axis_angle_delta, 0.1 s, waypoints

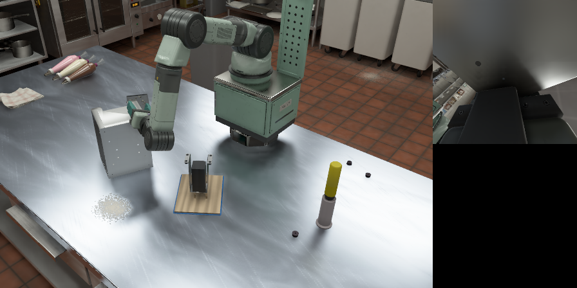R 392 -204 209, -41 -91 -3, 85 -39 36, 51. Camera 1136 790 892, -62 -54 -57, -66 75 0

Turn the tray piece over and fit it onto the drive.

position: 0.1 -0.1 0.0; rotation: 0.82 -0.07 0.56 0.1; gripper: 1.3
